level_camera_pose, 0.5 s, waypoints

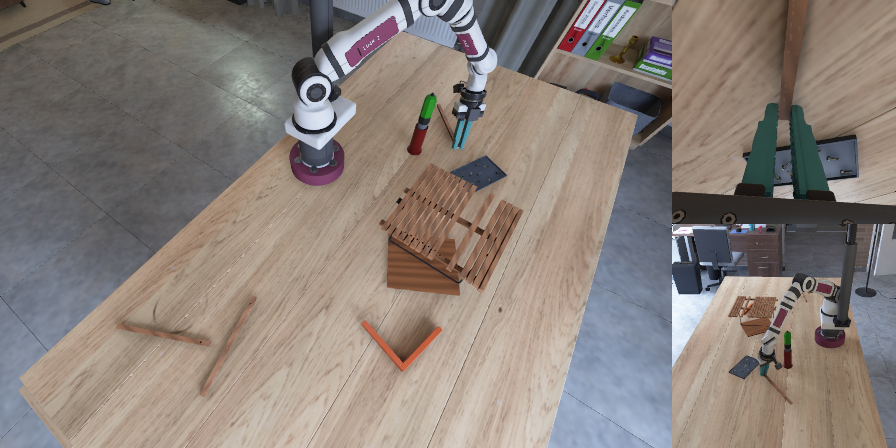R 402 703 702, 2 96 -29, 99 1 10, 11. Camera 725, 0 87 50, 100 0 0
R601676426502596471599501510011

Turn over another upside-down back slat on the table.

R601677426503595469599500510022
